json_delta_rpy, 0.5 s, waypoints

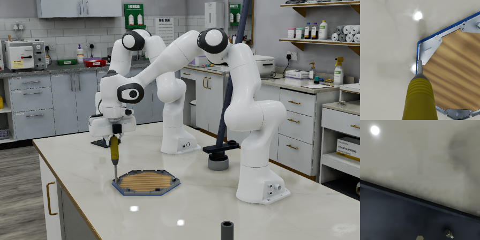R 344 -684 30, 0 0 -100, -62 79 0, 2. L 511 -18 204, 0 1 -100, -100 -7 0, 34. Camera 1062 1658 707, -45 -86 -23, -89 46 -2

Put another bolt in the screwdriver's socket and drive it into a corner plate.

{"right": {"position": {"x": 1.2, "y": 9.5, "z": 11.5}, "rotation": {"roll": 2.0, "pitch": 0.5, "yaw": -3.0}, "grip": 0.00}, "left": {"position": {"x": 0.1, "y": -0.5, "z": -6.1}, "rotation": {"roll": 0.0, "pitch": -0.2, "yaw": 0.3}, "grip": 0.34}}
